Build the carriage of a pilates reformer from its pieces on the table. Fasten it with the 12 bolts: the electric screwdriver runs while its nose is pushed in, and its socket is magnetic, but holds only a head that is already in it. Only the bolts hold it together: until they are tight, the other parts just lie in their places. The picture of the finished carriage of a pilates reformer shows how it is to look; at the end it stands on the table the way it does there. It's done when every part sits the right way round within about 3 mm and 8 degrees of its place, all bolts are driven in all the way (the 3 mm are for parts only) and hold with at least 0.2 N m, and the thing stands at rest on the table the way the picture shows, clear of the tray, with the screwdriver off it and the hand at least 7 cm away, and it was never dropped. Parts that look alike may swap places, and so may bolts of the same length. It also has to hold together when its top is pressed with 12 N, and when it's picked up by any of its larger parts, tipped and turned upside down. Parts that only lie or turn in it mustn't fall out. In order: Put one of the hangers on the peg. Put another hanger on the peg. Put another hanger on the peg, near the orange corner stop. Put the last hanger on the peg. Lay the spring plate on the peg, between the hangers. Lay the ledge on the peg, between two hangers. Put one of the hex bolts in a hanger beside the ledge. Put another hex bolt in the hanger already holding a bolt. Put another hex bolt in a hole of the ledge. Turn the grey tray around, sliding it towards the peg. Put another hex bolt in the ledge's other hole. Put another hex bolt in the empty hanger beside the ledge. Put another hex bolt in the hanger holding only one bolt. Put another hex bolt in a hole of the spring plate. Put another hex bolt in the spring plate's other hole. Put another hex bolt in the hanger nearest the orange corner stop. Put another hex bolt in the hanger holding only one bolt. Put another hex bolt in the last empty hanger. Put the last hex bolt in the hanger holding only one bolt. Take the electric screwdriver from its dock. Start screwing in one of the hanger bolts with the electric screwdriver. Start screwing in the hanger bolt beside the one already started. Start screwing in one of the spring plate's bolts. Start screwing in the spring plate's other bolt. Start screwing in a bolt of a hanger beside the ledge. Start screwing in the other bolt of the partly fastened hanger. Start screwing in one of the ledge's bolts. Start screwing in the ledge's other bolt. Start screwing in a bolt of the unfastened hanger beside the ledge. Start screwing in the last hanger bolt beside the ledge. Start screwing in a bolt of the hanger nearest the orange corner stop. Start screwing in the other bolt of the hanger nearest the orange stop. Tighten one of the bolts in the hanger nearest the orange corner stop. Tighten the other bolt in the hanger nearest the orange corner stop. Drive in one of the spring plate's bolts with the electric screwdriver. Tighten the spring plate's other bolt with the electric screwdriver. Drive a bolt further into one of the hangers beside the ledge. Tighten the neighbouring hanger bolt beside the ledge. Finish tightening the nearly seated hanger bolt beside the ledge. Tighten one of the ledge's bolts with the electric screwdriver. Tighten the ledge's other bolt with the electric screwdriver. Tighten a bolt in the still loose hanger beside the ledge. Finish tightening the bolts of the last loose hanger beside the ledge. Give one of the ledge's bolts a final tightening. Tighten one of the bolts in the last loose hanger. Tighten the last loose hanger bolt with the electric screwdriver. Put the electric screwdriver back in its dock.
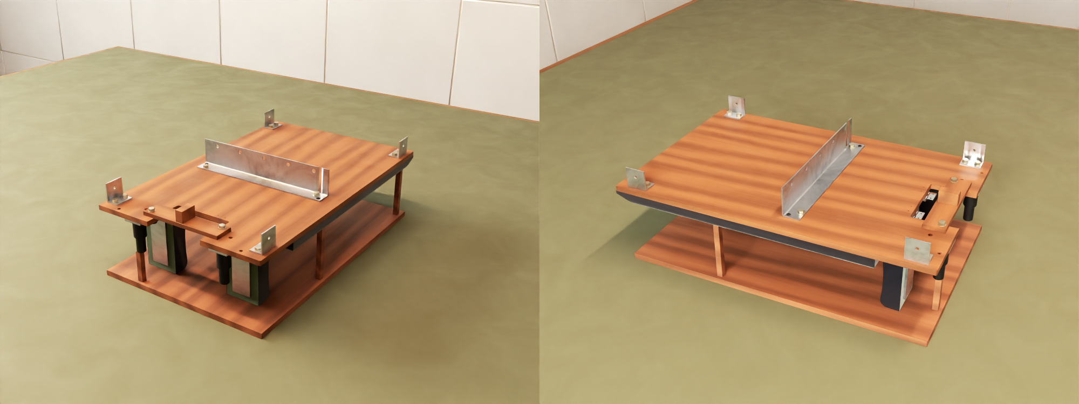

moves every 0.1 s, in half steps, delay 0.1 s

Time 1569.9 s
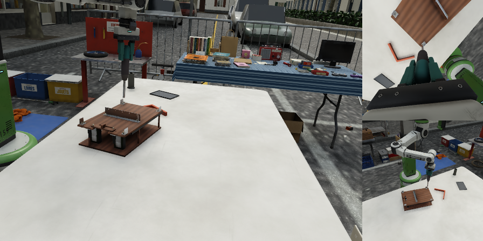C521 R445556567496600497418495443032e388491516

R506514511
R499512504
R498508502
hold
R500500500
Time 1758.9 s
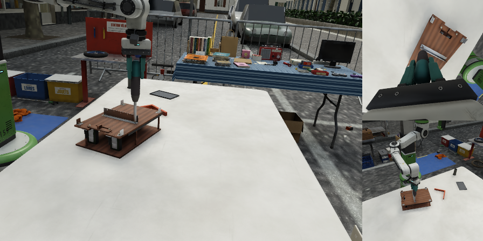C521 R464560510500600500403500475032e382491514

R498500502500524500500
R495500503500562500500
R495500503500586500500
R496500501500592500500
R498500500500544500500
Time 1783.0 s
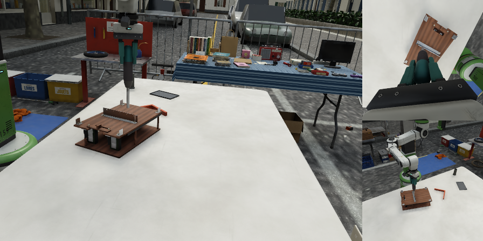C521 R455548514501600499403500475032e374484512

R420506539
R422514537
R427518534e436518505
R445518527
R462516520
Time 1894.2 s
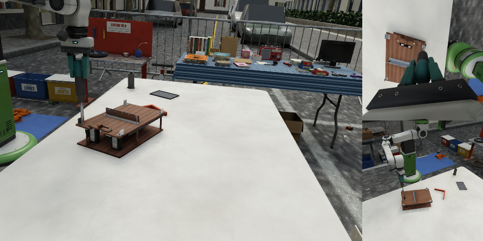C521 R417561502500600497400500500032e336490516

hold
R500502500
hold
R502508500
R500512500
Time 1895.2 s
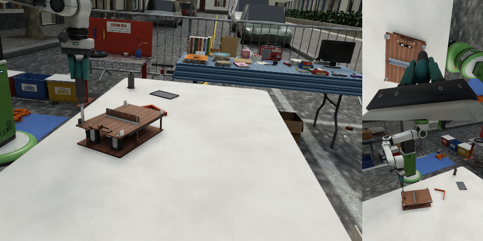C521 R418562502500600498400500500032e337491516

hold
hold
hold
hold
R500498500
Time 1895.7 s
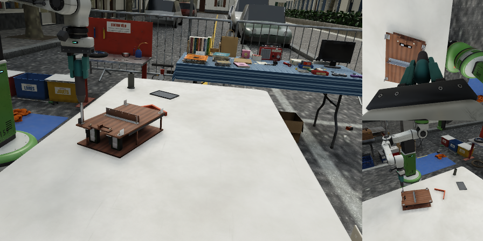C521 R418561501500600498400500500032e337490516

hold
hold
hold
hold
hold
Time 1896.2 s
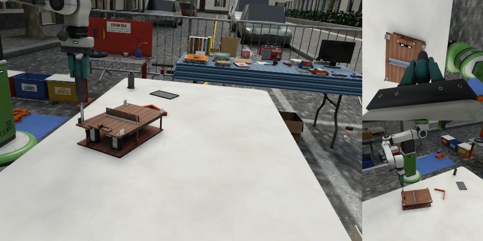C521 R418561501500600498400500500032e337490516

hold
hold
R500500500
R502502500
R502506500
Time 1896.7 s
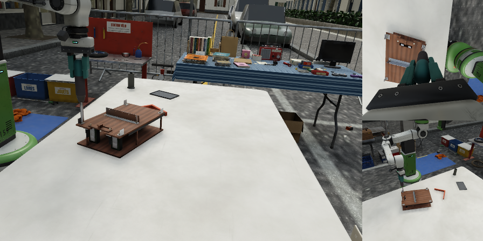C521 R418561501500600498400500500032e337490516

R502512500
R500512500
R500508500
R500500502
R500492502
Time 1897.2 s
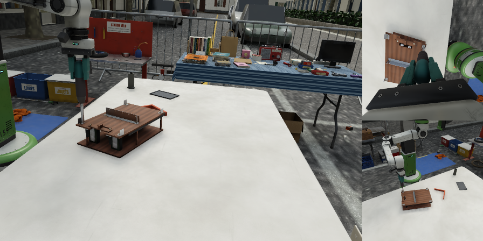C521 R418562501500600498400500500032e337491516

R500492502
hold
hold
hold
hold
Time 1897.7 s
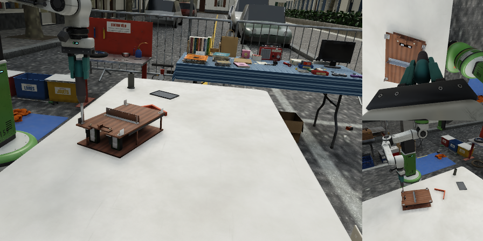C521 R418561502500600497400500500032e337490516

hold
hold
hold
hold
hold
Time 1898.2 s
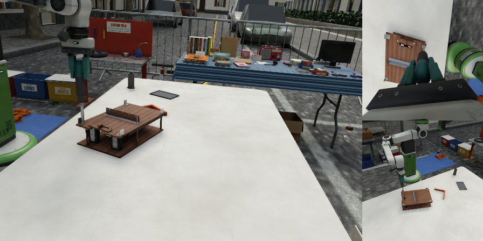C521 R418561502500600497400500500032e337490516

hold
hold
hold
hold
R500498500
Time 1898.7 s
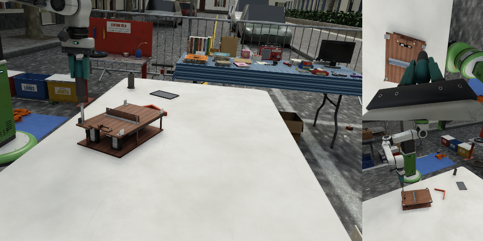C521 R418561502500600497400500500032e337490516

hold
hold
hold
hold
hold
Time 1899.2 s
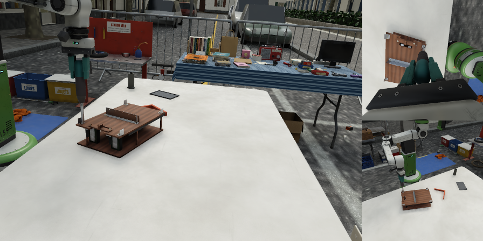C521 R418561502500600497400500500032e337490516

hold
hold
hold
hold
hold
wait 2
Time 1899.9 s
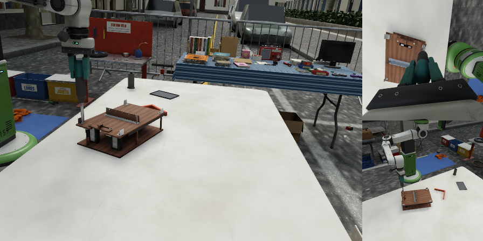C521 R418561502500600497400500500032e337490516

hold
R500500500
R500504502
R500508502
hold
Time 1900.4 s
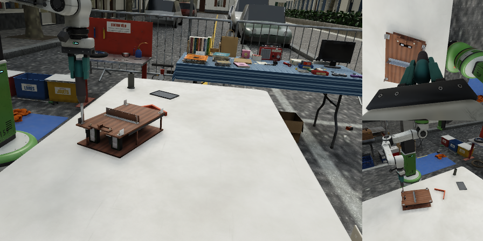C521 R418562502500600497400500500032e337491516

hold
hold
hold
R500494500
R500488500
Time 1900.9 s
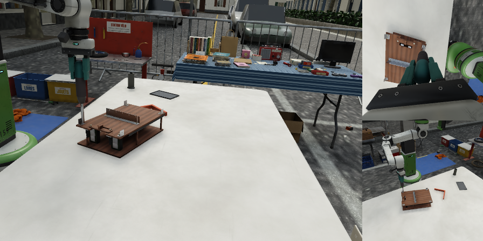C521 R418562502500600497400500500032e337491516

hold
hold
hold
hold
hold
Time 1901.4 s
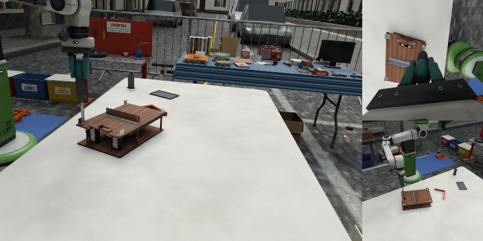C521 R418561502500600498400500500032e337490516

R500500500
hold
hold
hold
hold
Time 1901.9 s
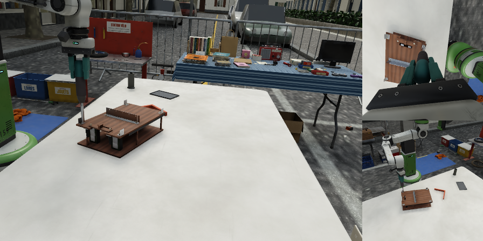C521 R418561502500600498400500500032e337490516

hold
hold
hold
hold
R498498500
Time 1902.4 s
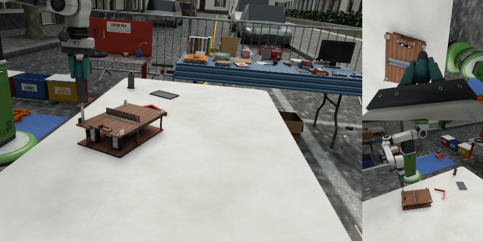C521 R418561502500600498400500500032e337490516

R498500500
R498506500
R500510500
R500510502
R498504502
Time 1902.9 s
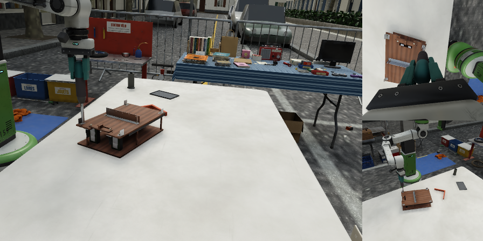C521 R418562502500600498400500500032e337491516

R498496500
R498490500
hold
hold
hold
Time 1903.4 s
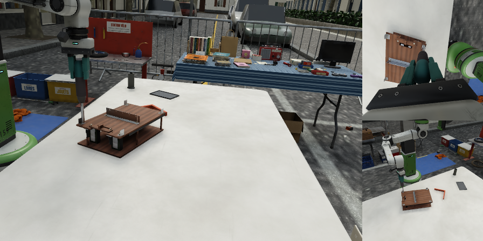C521 R418562502501600498400501500032e337491516

hold
hold
hold
hold
hold
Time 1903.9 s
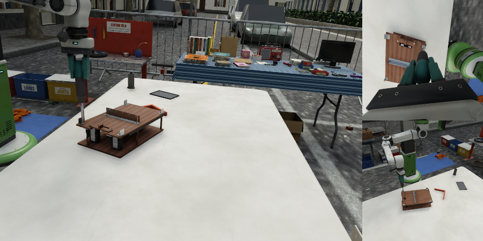C521 R418561502501600498400501500032e336491516

hold
hold
hold
hold
hold
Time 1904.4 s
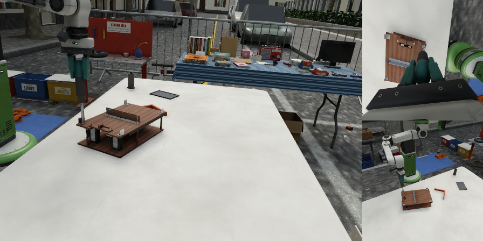C521 R418561502501600498400501500032e336491516

R498498500
R500500500
R500504500
R500510500
R500512500
hold
R498502500
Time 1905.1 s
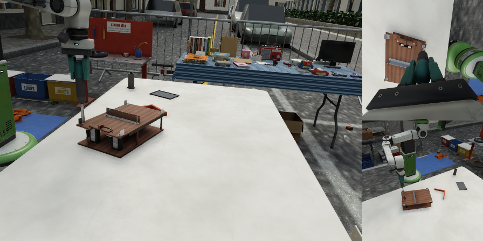C521 R418562502501600498400501500032e337491516

R498494500
R498490500
hold
hold
hold
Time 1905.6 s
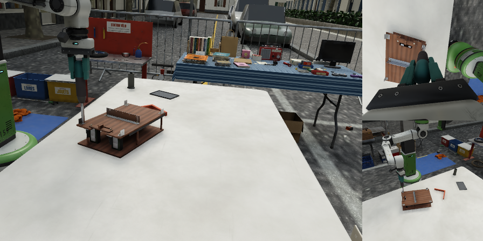C521 R418562502501600498400501500032e337491516

R498496500
hold
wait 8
R500500500
R500502500
R500508500
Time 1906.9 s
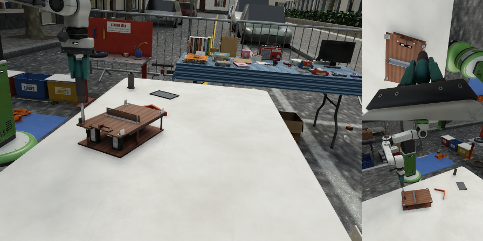C521 R418561502501600498400501500032e337491516

R500514500
hold
R500506500
R500498500
R500490500
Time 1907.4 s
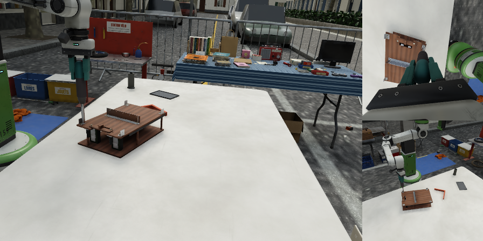C521 R418562502501600498400501500032e337491516

hold
R498492500
hold
hold
R500496500
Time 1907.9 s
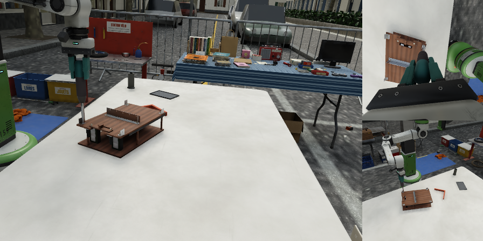C521 R418562502501600498400501500032e337491516

hold
hold
hold
hold
hold
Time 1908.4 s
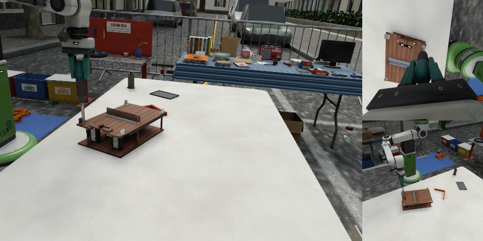C521 R418561502501600498400501500032e337490516

hold
hold
hold
R500496500
R500492500
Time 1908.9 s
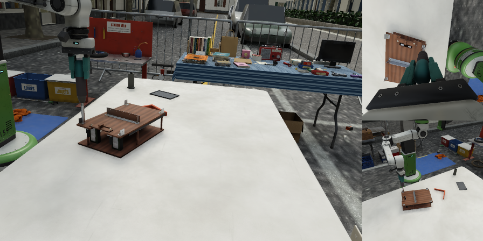C521 R418561502501600498400501500032e337490516

R500488500500500502500
R500484500
R500488502
hold
hold
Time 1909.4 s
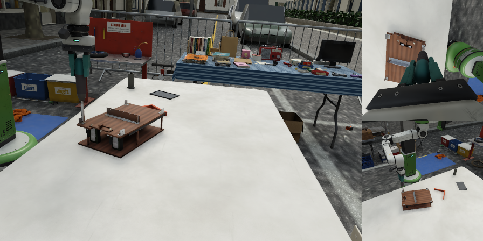C521 R418559502500600497400500500032e338489515

hold
hold
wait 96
R500492500
R500486498
R502480498
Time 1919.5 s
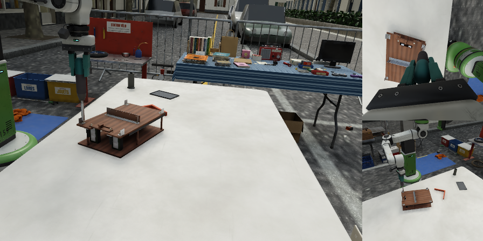C521 R418559502500600498400500500032e337489515

R502476498
R504478499
R504484499
R511490494
R520496489
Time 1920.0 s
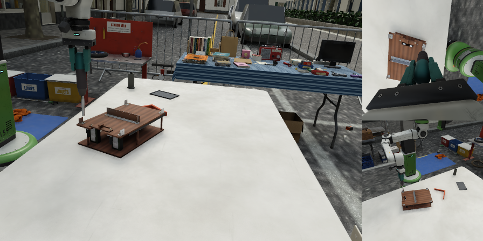C521 R419554501500600498400500500032e338486515

R529502485
R531504483498500500500
R527502486
R520500491
R511498496
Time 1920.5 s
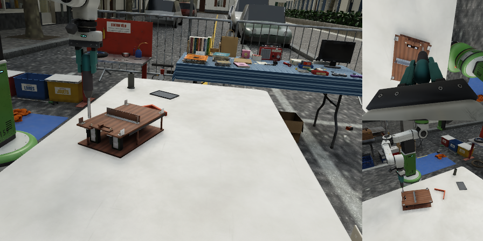C521 R426555497500600497400500500032e345486513

hold
hold
hold
hold
hold
R500498500
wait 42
R499498496
R500498488
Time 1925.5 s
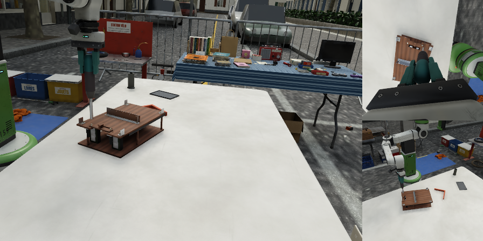C521 R427555497500600497400500500032e347487513

R501500484
R502504490
R501508496
R500512500
R500510500
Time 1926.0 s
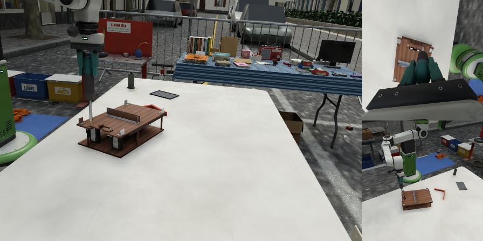C521 R428557494500600497400500500032e348487513

R500506500
R498502500
R498502500
hold
hold
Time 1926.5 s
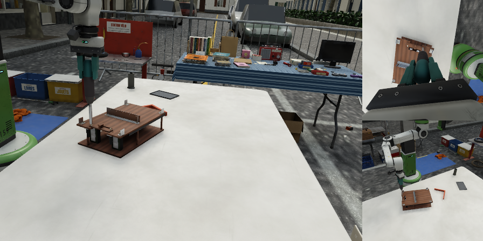C521 R427559494500600497400500500032e348489513

hold
hold
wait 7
R500500500500506500500
R498500502500538500500e498512502
R497500504500572500500
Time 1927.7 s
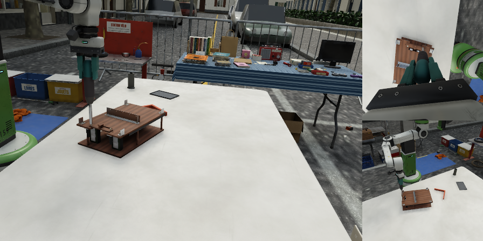C521 R427559494500600497400500505032e348489513

R498500502500590500500
R500498500500580500500
R500498500500516500500
R502498500500446500500
R504498501500412500500
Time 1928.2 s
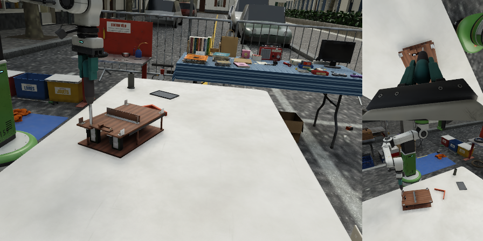C521 R427559494498600497412500548032e348491513

R504498501500408500500
R502498500500408500500
R502498500500408498500
R500496500500408498500
R500496500500420500500
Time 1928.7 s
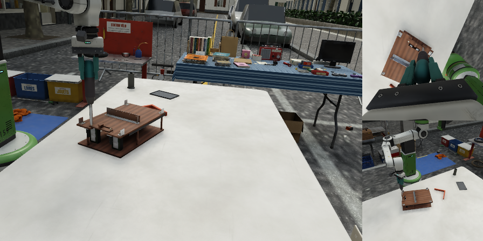C521 R428560494501600497404500472032e347489513

R498496500500484500500
R498498500500554500500e500508502
R498498500500586500500
R498498500500586502500
R498498500500554500500
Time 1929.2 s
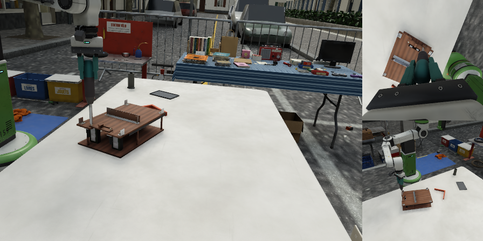C521 R428559494501600497403501476032e347489513

R500498500500520500500
hold
hold
hold
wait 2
R498498502
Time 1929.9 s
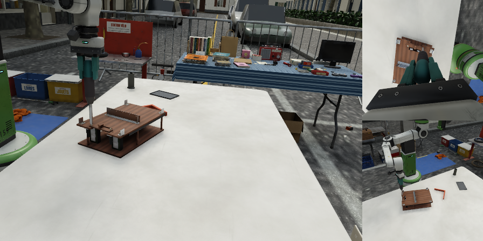C521 R428559494500600497400500500032e348489513

hold
R498498502
hold
hold
hold
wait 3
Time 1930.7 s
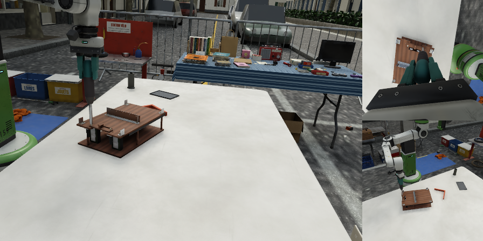C521 R427559494501600497400501500032e347489513

hold
R502498500
R504498499
R504498499
hold
hold
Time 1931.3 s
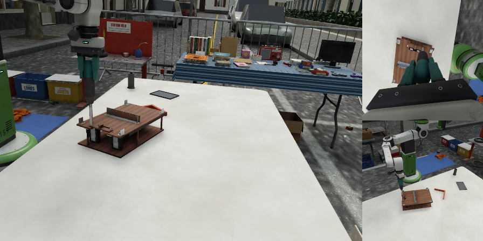C521 R428559494500600497400500500032e348489513

hold
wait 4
R498500502
R498504502
R498510502
R500512502
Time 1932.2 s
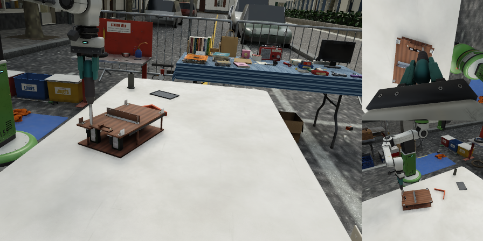C521 R428559494500600497400500500032e348489513

hold
hold
R498504500
R498500500
R498494500
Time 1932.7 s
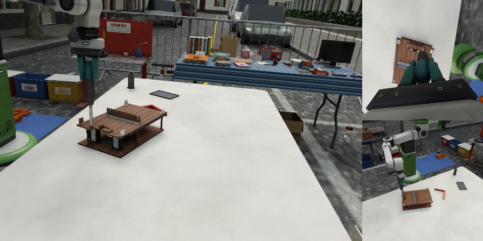C521 R428560494500600497400500500032e348490513

R500494502
hold
R500500500
R500506500
R500508502
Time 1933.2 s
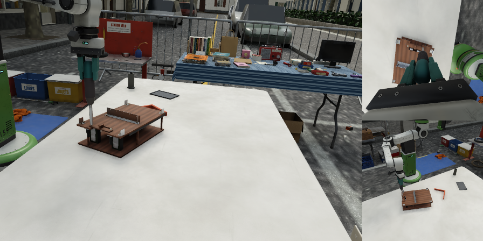C521 R428560494500600497400500500032e348490513

hold
hold
hold
R500500500
R498494500
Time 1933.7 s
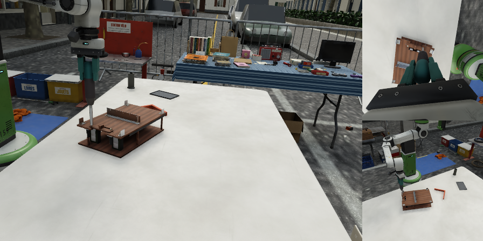C521 R428560494500600496400500500032e348490513

R498494500
hold
R500500500
R500506502
R500510502
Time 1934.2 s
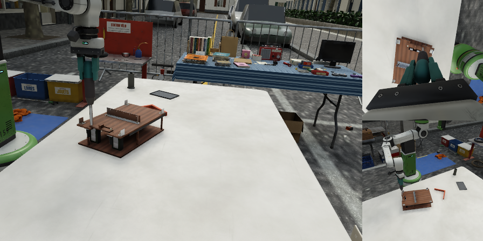C521 R428560494500600497400500500032e347490513

hold
hold
hold
R498500502
R498494502
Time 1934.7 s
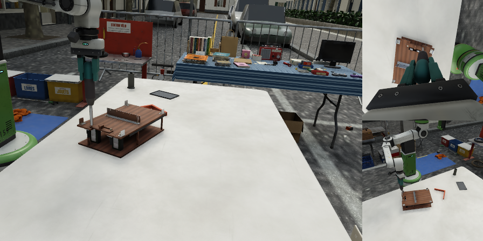C521 R428561494500600497400500500032e348490513

R500492500
hold
hold
hold
hold
